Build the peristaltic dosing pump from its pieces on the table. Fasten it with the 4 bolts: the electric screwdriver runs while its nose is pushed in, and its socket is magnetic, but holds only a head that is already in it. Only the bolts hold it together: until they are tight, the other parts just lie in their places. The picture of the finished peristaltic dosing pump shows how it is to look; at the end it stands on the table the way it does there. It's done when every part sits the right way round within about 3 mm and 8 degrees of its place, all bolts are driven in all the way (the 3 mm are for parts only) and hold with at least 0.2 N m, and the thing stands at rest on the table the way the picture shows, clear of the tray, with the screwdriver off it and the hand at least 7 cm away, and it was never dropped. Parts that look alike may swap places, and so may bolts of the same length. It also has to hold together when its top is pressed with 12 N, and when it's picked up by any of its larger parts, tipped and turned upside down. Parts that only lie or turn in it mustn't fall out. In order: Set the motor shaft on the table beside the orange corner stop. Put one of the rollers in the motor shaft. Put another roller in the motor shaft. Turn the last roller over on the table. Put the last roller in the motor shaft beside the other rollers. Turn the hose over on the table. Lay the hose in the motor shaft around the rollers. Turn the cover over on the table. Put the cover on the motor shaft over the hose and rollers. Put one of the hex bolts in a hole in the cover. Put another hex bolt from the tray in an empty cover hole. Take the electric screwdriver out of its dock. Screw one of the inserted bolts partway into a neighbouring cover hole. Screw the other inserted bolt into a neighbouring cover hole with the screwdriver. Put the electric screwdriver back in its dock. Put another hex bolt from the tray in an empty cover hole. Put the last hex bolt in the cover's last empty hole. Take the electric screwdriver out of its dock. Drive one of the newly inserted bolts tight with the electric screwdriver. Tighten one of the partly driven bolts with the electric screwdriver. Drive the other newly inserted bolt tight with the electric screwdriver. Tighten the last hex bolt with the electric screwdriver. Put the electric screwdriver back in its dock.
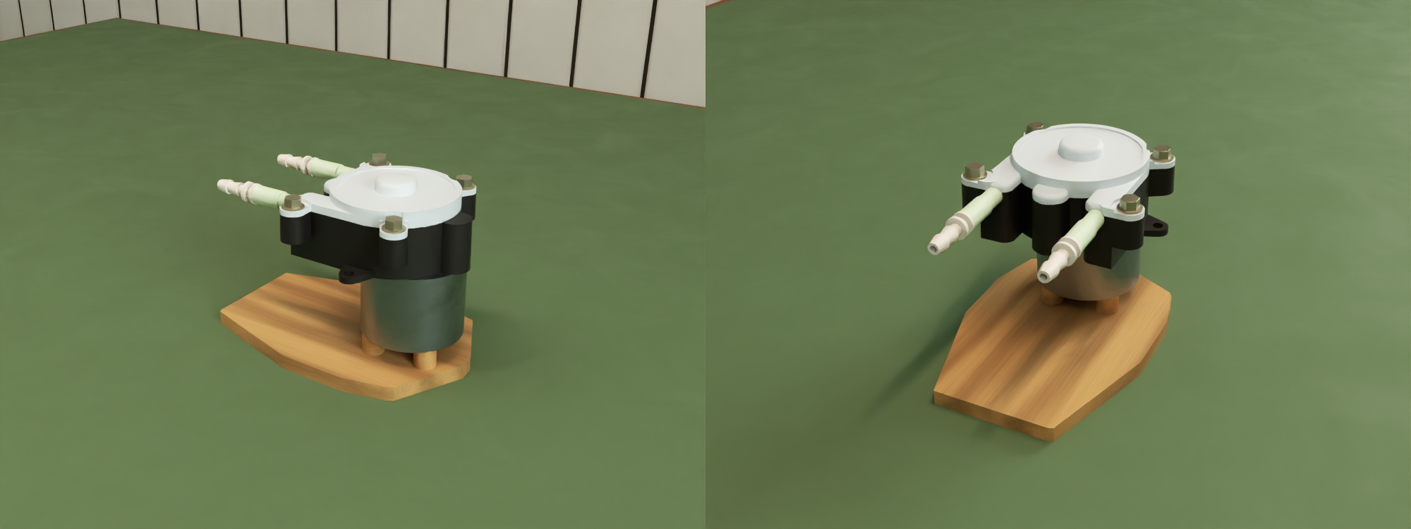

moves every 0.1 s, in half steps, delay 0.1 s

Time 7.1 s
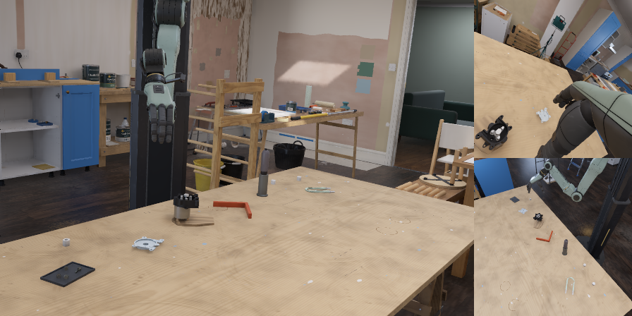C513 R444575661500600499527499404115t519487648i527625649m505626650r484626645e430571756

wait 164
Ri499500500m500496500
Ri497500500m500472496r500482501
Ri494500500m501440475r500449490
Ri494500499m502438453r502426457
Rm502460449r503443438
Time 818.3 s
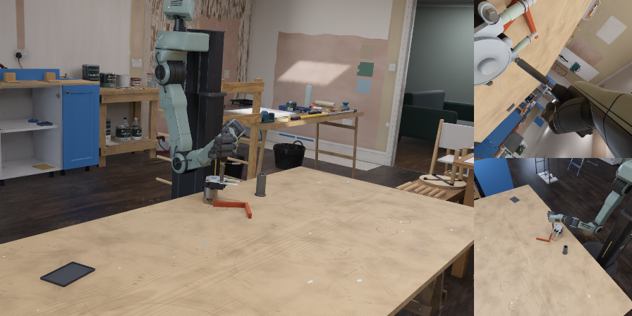C513 R479596710425504434566508425000t544575624i527547579m507546578r487543572e449635816

R493500506
hold
hold
hold
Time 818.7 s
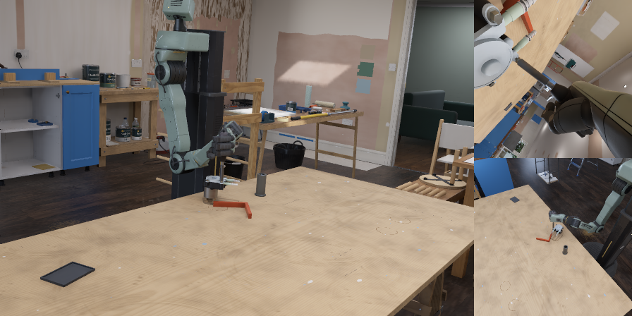C513 R478596712425504434566502425000t544575624i527547579m507546578r487543572e446636818

hold
hold
hold
Rm500510495
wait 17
R500502500m499509495
R498508499r499509494
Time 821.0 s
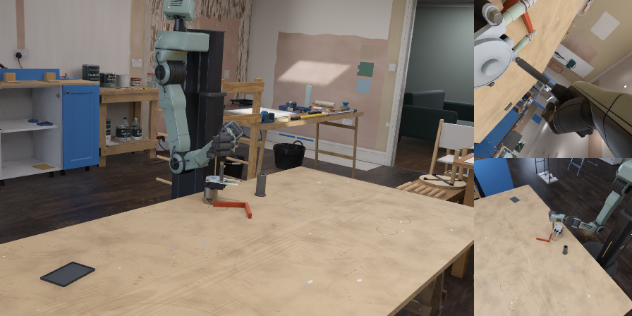C513 R478596712425504434566502425000t544575624i527547579m507546579r487543572e446636818

R496512499
R496510499
R496510499
hold
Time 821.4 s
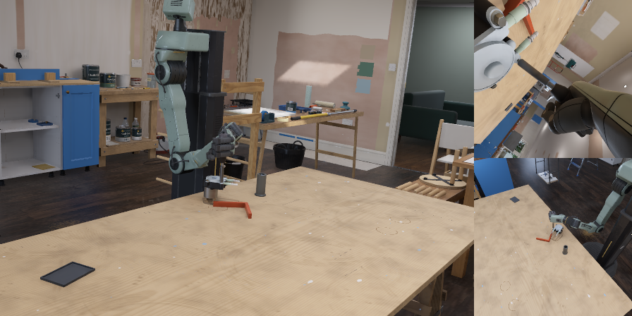C513 R478598712425504434566502425000t544575624i527547579m507546579r487543572e446636818

R498500499
R501492503r499508493
R501490503m500509494
hold
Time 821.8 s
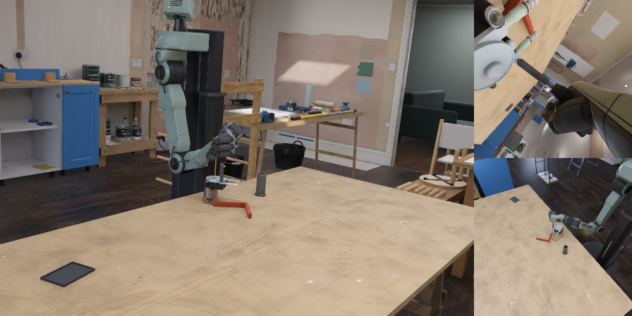C513 R478597711425505434566502425000t544575624i527548579m507546579r487543572e446636818

hold
hold
hold
hold
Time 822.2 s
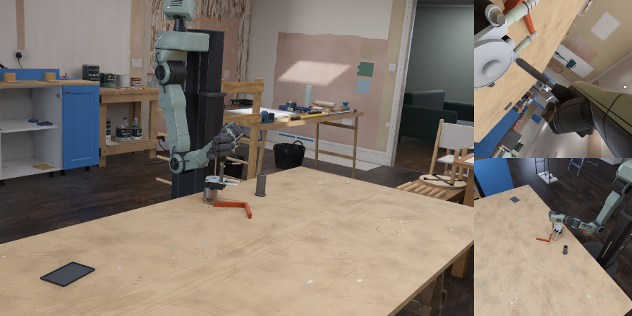C513 R478597712425503434566503425000t544575624i527547579m507546579r487543572e446636818

hold
hold
hold
Rr499508493
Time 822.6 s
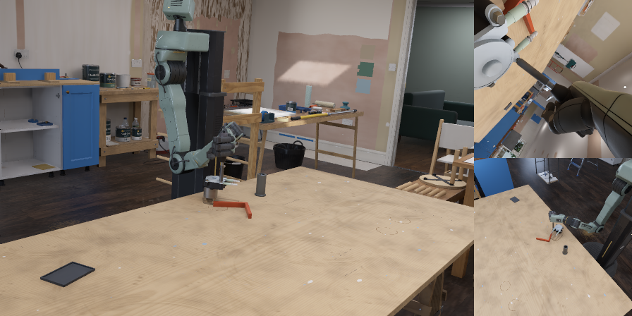C513 R478597712425503434566503425000t544575624i527547579m507546579r487543572e446636818

hold
hold
hold
hold
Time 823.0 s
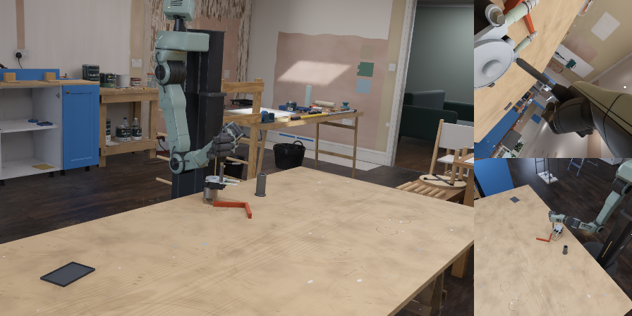C513 R478597712425503434566503425000t544575624i527547579m507546579r487543572e446636818

hold
Ri501508489m500510495
hold
Rr500508493
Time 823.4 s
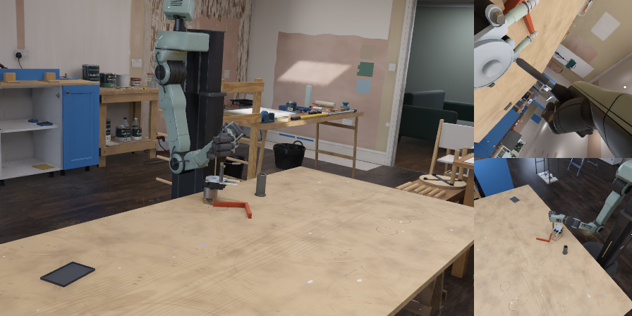C513 R478597712425503434566503425000t544575624i527547579m507546579r487543572e446636818

hold
hold
hold
hold
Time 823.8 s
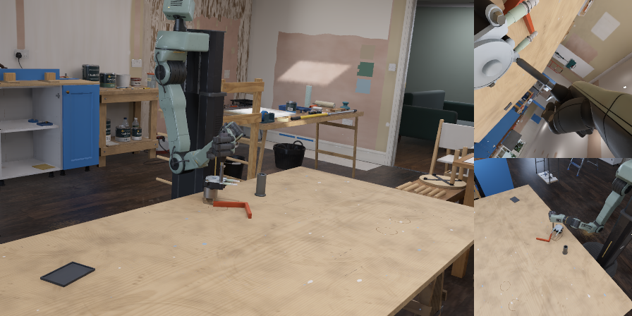C513 R478596712425503434566503425000t544575624i527547579m507546579r487543572e446636818

hold
hold
Rr499508493
Ri500508490
hold
